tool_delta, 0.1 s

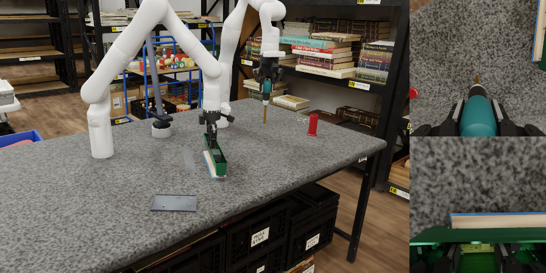R 33 557 1340, 1 100 -2, 14 -2 -99, 45. L 275 345 1456, 0 100 0, -99 0 -14, 37. Camera 628, 0 37 93, 100 -1 0

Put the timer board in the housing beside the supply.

R500500502501500500514 L500500499500500500490
